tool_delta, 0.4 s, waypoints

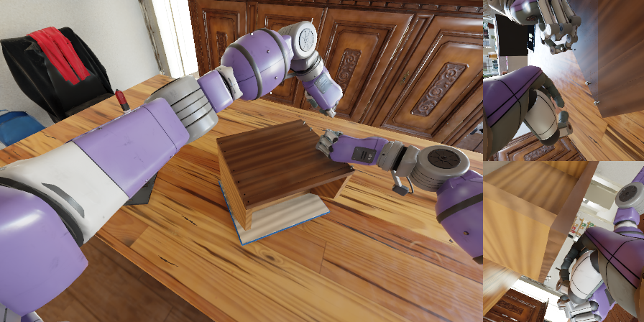R 234 327 408, -14 23 96, -99 0 -14, 0, tips 18 40 106, 19 53 108, 7 43 71, -10 41 63. L 232 300 513, 29 75 60, -69 -28 67, 2, tips 18 -34 106, 18 -59 108, 6 -43 74, -10 -40 66. Base. Head 28 46. Camera 555, 0 72 70, 100 0 0

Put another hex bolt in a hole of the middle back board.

R503500501t500501499i500498499m500500500r500500500 L500500500500500500501m500500499r500500500 B500500500
